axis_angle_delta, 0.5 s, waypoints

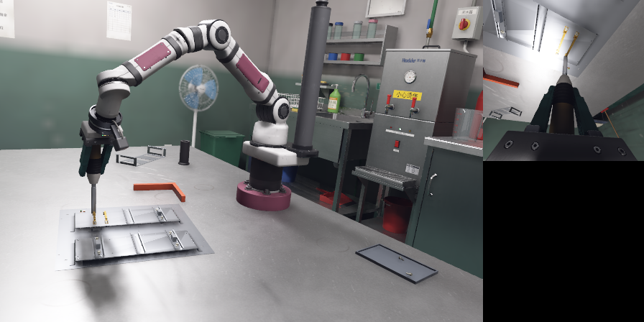R 502 -52 121, 6 -49 -87, 99 13 -1, 33. Camera 711 862 376, -57 -79 -22, -82 56 10

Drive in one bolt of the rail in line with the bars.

position: 0.1 1.1 2.9; rotation: 0.84 -0.45 -0.29 0.3; gripper: 0.1
